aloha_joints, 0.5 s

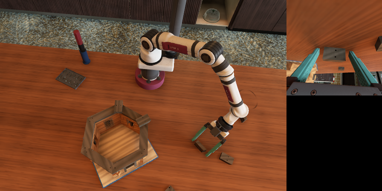R joints -55 63 78 -66 70 114, 382 283 18, 44 -47 -77, 72 69 0, 80. Camera 707 46 936, -53 -6 -85, -12 99 0
[-0.967, 1.094, 1.358, -1.158, 1.219, 1.994, 1.00]

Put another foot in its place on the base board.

[-0.967, 1.096, 1.356, -1.158, 1.219, 1.993, 0.50]
